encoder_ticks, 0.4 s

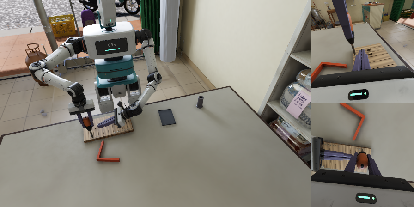R joints 87 40 -90 85 -92 88 -136, 526 -224 900, 0 0 -100, 3 -100 0, 37. L joints 45 5 -53 58 -79 59 -76, 489 -165 835, -10 -91 -40, -99 9 5, 2. Torso joints 358. Base. Camera 1398 -36 1761, -73 18 -66, 26 97 -2
3042,2501,1021,3014,1004,3046,495,37,2557,2100,1447,2708,1145,2718,1189,2,358,0,0,2048

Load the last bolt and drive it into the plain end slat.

3037,2502,1017,3015,999,3041,496,28,2566,1997,1440,2576,1144,2686,1093,0,358,0,0,2048
